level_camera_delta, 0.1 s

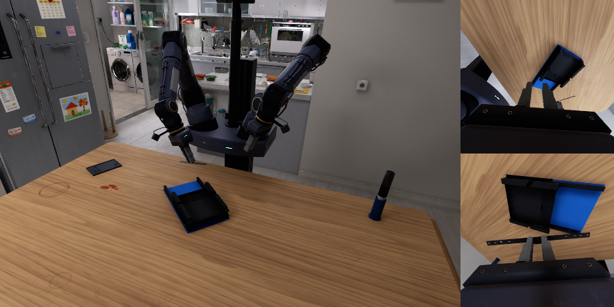R -148 525 961, 39 91 -13, -57 36 74, 17. L 86 451 934, -34 93 12, -60 -11 -79, 21. Base. Camera 723, 1 46 89, 100 -3 0

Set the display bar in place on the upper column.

R501515494491464516484 L547503481506461483500 B500500500
